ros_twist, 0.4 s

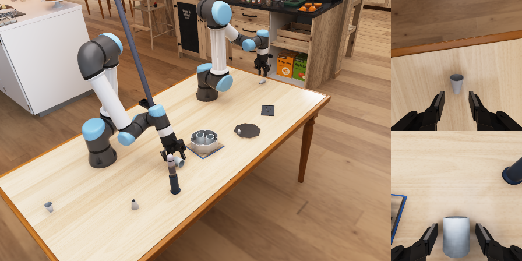R 415 -197 33, 40 0 -92, 0 -100 0, 67. L 253 786 82, 2 2 -100, 99 -14 2, 44. Camera 1402 -985 1093, -59 56 -58, 72 69 -8

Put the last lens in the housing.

right_twist: {linear: {x: 0.019, y: -0.001, z: 0.005}, angular: {x: 0.01, y: 0.70, z: 0.00}}
right_gripper: {position: 0.067}
left_twist: {linear: {x: 0.000, y: 0.000, z: 0.000}, angular: {x: 0.00, y: 0.00, z: 0.00}}
left_gripper: {position: 0.044}
